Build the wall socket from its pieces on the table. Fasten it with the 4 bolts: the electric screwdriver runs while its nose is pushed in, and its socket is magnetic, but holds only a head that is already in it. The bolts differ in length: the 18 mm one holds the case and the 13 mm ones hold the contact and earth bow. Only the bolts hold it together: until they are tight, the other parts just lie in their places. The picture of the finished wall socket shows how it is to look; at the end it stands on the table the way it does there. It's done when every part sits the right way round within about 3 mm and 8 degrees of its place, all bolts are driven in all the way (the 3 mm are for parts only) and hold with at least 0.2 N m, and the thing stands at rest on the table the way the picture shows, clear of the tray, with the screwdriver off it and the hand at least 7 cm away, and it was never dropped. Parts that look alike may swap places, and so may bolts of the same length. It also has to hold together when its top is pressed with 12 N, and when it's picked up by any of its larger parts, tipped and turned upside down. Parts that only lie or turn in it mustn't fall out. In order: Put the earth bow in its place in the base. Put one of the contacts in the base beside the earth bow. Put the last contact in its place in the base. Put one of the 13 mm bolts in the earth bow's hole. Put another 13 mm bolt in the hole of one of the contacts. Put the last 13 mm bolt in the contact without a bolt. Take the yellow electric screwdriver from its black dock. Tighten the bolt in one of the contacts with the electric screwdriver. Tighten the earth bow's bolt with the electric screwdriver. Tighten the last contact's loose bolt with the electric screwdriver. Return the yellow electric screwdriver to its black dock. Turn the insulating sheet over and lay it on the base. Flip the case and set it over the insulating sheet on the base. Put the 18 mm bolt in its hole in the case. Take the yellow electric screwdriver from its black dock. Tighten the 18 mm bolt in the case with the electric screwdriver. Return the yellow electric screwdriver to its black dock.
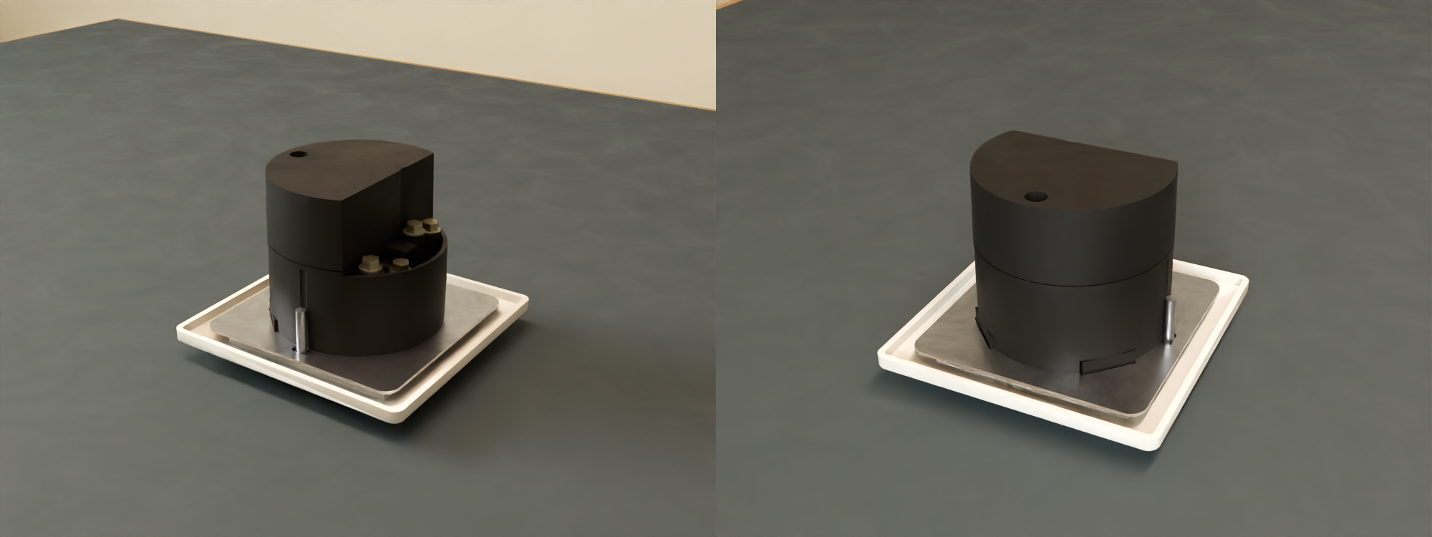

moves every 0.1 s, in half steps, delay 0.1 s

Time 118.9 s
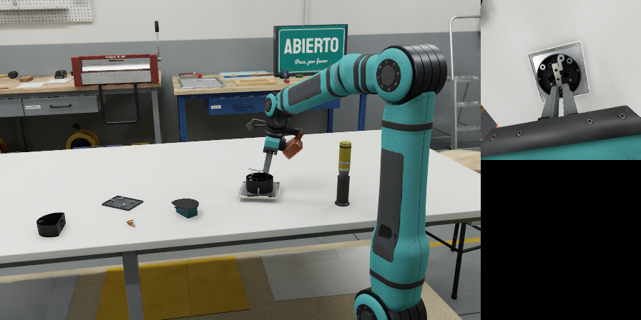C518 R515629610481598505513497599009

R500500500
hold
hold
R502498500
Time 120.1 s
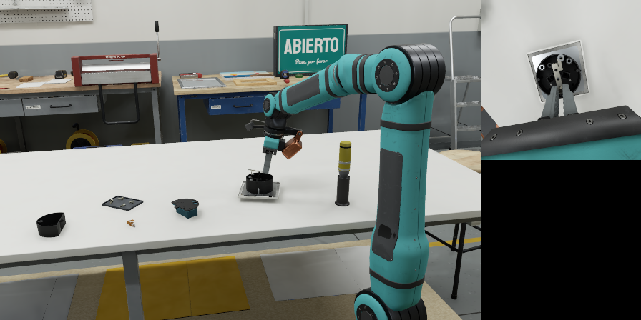C518 R515630611482598505513497599009

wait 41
R502498498502500500500
R502498498504502498500
R502500498
R504504499
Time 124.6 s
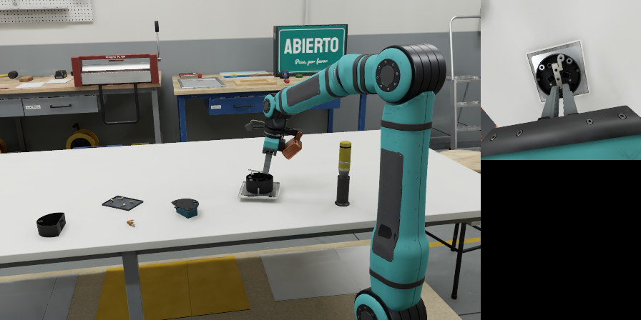C518 R515630611483598506513496599009

R504508499
R502512500
R502514498
R502514498
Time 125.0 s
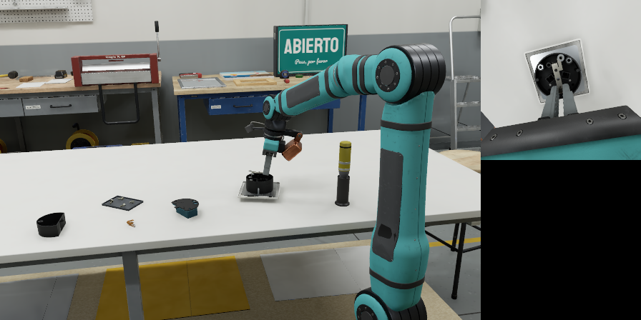C518 R515632611483598507513496599009

R502514498
R502512498
R502510498
R502508498
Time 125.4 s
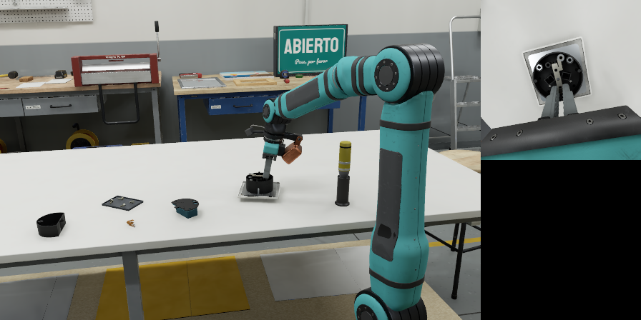C518 R515635611483598507513496599009

R502506498
R502506498
R502504498
R504504497
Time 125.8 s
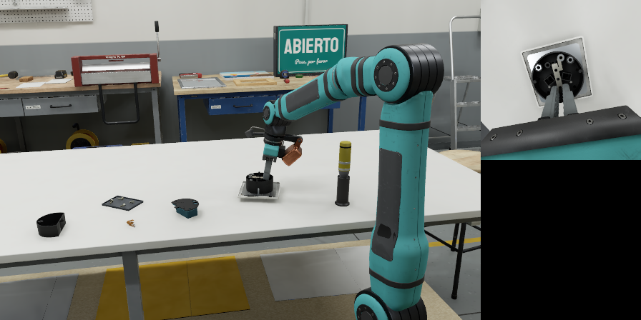C518 R515636610483598507513495599009

R504504497
hold
R502498498
hold
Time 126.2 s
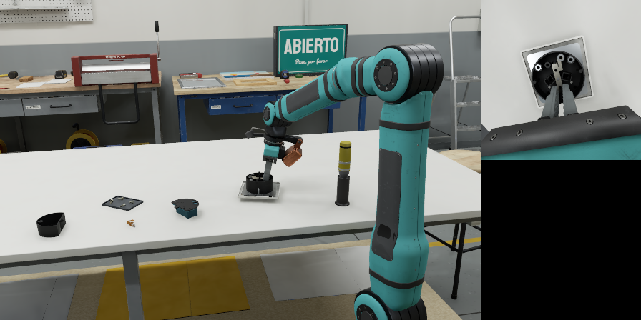C518 R515636610483598507513495599009

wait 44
R502498500499500496500
R502500500499500494500
hold
R502502500
